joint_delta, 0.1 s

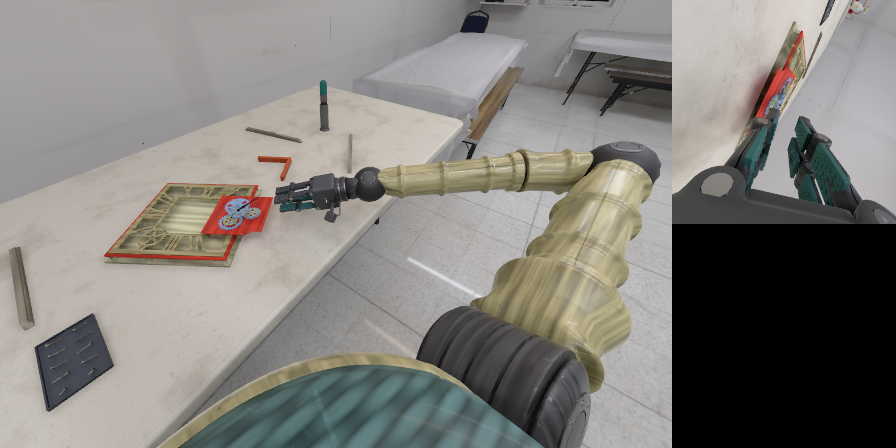R joints 150 85 18 134 -37 -5 20, 617 -249 854, 61 76 -24, 0 30 95, 24. Torso joints 430. Base. Head -37 45. Camera 115 -49 1281, 57 -42 -71, -60 -80 0

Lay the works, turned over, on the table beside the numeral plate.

R415520581500567500459500 B500500500
